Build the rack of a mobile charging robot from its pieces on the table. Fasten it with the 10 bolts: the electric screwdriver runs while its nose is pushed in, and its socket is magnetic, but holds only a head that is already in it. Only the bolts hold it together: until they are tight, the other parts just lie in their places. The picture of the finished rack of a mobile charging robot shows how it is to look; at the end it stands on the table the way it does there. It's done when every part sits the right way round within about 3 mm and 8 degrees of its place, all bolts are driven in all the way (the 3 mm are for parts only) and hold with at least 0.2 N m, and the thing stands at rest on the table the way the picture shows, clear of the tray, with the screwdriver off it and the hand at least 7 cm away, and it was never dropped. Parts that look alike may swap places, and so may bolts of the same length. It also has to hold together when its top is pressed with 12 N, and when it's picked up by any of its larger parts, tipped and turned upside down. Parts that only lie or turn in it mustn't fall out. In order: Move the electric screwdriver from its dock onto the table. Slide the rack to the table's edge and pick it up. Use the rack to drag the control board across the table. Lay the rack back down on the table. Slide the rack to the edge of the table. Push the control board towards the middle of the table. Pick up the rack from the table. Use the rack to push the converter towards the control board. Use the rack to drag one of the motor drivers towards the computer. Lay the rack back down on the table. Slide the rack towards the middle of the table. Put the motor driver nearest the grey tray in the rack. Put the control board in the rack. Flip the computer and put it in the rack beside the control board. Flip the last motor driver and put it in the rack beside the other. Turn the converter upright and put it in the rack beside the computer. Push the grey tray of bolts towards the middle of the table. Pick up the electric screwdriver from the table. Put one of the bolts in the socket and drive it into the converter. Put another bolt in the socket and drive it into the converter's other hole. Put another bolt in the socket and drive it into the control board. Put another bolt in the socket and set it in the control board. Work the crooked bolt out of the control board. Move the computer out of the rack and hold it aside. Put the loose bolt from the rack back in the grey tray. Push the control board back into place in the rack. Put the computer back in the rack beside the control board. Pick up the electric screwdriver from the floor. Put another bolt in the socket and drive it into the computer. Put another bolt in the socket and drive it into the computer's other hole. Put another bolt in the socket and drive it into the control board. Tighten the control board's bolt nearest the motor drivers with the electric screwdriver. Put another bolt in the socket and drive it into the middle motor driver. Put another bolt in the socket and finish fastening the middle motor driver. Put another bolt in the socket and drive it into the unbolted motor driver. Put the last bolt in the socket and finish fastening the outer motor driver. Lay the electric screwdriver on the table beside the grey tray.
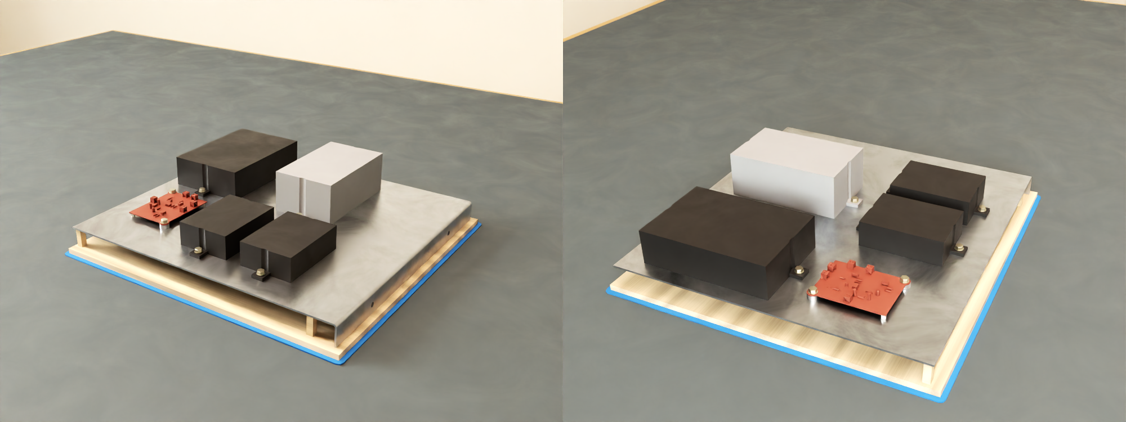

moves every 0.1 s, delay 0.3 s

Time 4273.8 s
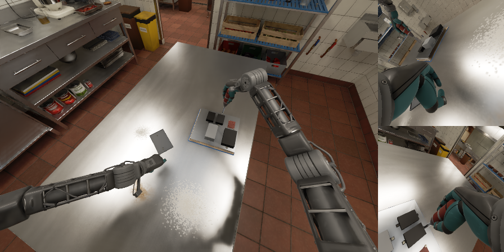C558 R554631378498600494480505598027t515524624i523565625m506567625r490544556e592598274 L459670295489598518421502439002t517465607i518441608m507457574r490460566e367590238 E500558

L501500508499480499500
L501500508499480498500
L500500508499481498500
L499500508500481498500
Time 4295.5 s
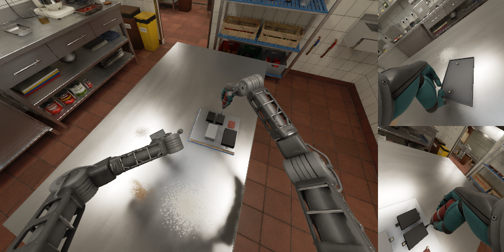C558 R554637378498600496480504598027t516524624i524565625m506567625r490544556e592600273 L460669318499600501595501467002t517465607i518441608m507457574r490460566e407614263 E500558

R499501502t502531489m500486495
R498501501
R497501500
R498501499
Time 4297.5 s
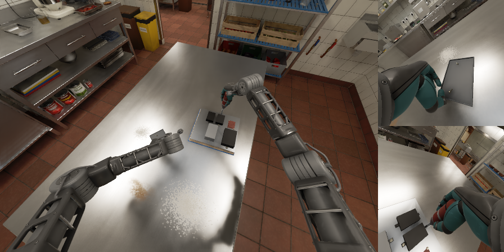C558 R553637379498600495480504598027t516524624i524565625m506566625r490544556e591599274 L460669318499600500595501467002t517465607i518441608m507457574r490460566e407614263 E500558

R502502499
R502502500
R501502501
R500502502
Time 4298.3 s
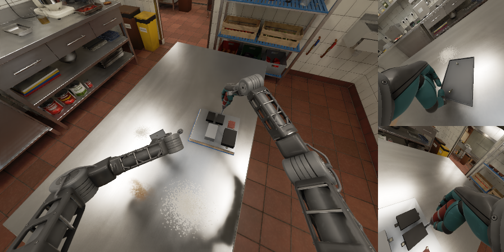C558 R554637379497600495480504598027t516524624i524565625m506566625r490544556e591600273 L460669318499600500595501467002t517465607i518441608m507457574r490460566e407614263 E500558

Rt502531489
R500503499
hold
R501503499
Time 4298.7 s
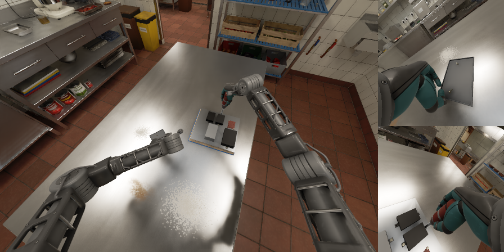C558 R553637379498600495480504598027t516524624i524565625m506566625r490544556e591600274 L460669318499600500595501467002t517465607i518441608m507457574r490460566e407614263 E500558

hold
hold
hold
hold
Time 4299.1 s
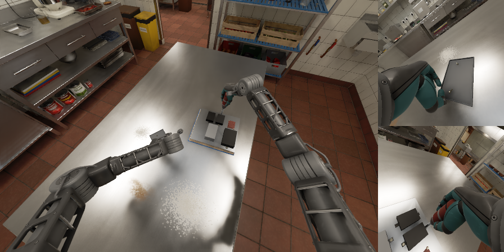C558 R553637379498600495480504598027t515524624i524565625m506567625r490544556e591600273 L460669318499600501595501467002t517465607i518441608m507457574r490460566e407614263 E500558

hold
hold
R500500499
R500495499
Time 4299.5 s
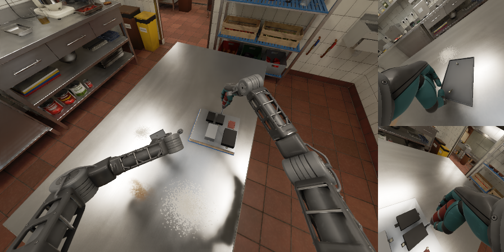C558 R553637379497600495480504598027t515524624i524565625m506567625r490544556e591600273 L460669318499600501595501467002t517465607i518441608m507457574r490460566e407614263 E500558

R501490500
R501484501i498486496
R501482502
R501489502
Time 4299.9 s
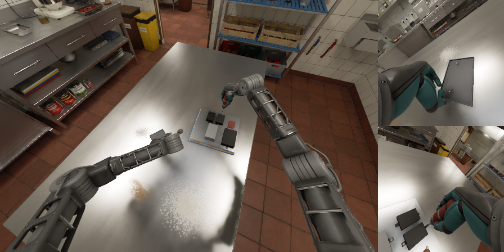C558 R554636379498600495480504598027t515524624i524565625m506567625r490544556e591600273 L460669318499600500595501467002t517465607i518441608m507457574r490460566e407614263 E500558

hold
Rt503531489
hold
R500498501
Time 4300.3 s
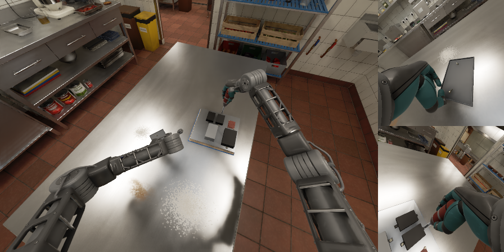C558 R554632379498600495480504598027t515524624i524565625m506567625r490544556e592598274 L460669318499600500595501467002t517465607i518441608m507457574r490460566e407614263 E500558

hold
hold
hold
hold
hold
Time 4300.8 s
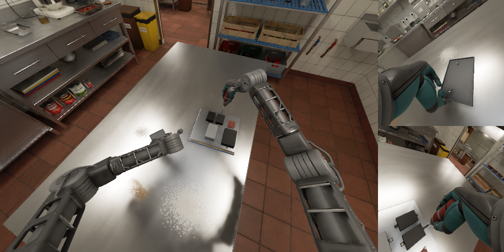C558 R554632379498600495480504598027t515524624i524565625m506567625r490544556e592598274 L460669318499600500595501467002t517465607i518441608m507457574r490460566e407614263 E500558

Ri497486495
hold
hold
Rm500486495
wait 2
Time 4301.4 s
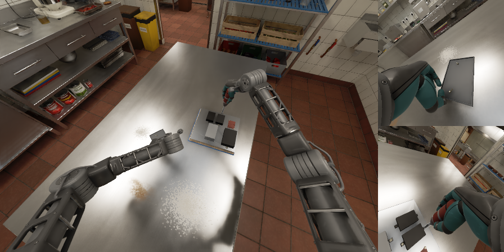C558 R554632379498600495480504598027t515524624i524565625m506567625r490544556e592598274 L460669318499600500595501467002t517465607i518441608m507457574r490460566e407614263 E500558

hold
hold
hold
hold
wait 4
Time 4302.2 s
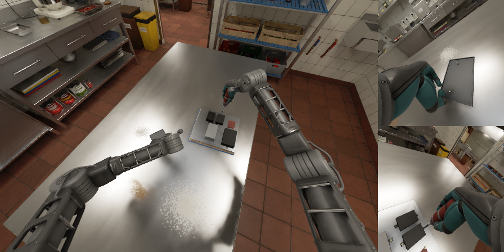C558 R554632379498600495480504598027t515524624i524565625m506567625r490544556e592598274 L460669318499600500595501467002t517465607i518441608m507457574r490460566e407614263 E500558

hold
hold
hold
hold
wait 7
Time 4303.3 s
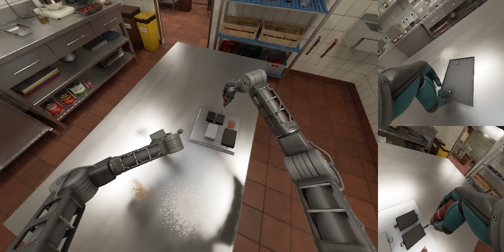C558 R554632379498600495480504598027t515524624i524565625m506567625r490544556e592598274 L460669318499600500595501467002t517465607i518441608m507457574r490460566e407614263 E500558

hold
hold
hold
hold
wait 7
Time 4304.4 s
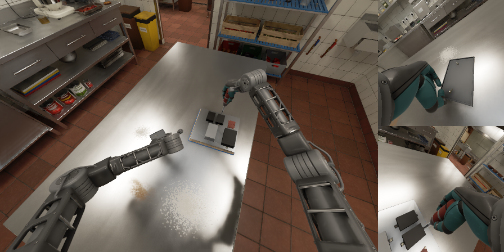C558 R554632379498600495480504598027t515524624i524565625m506567625r490544556e592598274 L460669318499600500595501467002t517465607i518441608m507457574r490460566e407614263 E500558

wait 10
Rt504531489m500485494
hold
hold
Rt503531489
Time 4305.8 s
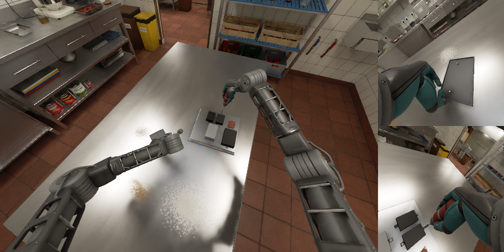C558 R554632379498600495480504598027t515524624i524565625m506567625r490544556e592598274 L460669318499600500595501467002t517465607i518441608m507457574r490460566e407614263 E500558

hold
hold
hold
Rt502531489
hold
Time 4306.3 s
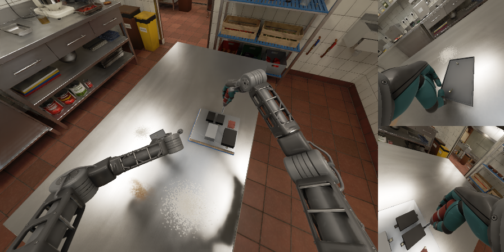C558 R554632379498600495480504598027t516524624i524566625m507567625r490544556e592598274 L460669318499600500595501467002t517465607i518441608m507457574r490460566e407614263 E500558

hold
hold
hold
hold
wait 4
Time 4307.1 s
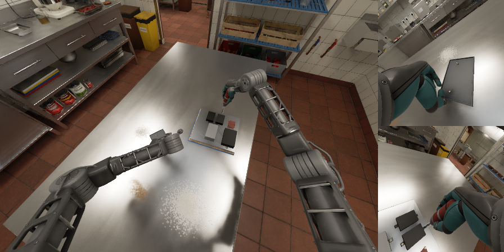C558 R554632379498600495480504598027t516524624i524565625m507567625r490544556e592598274 L460669318499600500595501467002t517465607i518441608m507457574r490460566e407614263 E500558

hold
hold
hold
hold
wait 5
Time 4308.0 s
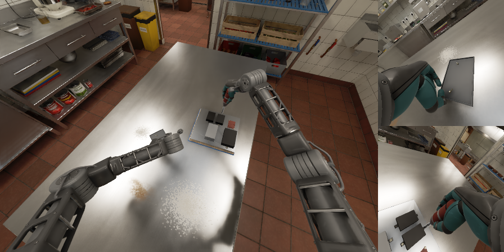C558 R554632379498600495480504598027t516524624i524565625m507567625r490544556e592598274 L460669318499600500595501467002t517465607i518441608m507457574r490460566e407614263 E500558

hold
hold
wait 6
Ri498486496
hold
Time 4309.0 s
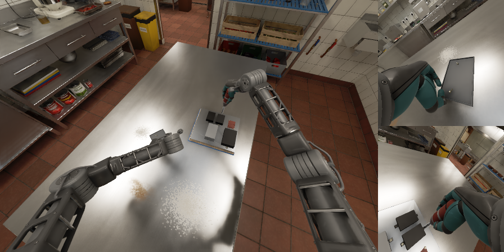C558 R554632379498600495480504598027t516524624i524565625m507567625r490544556e592598274 L460669318499600500595501467002t517465607i518441608m507457574r490460566e407614263 E500558

hold
hold
hold
hold
Rt502531489
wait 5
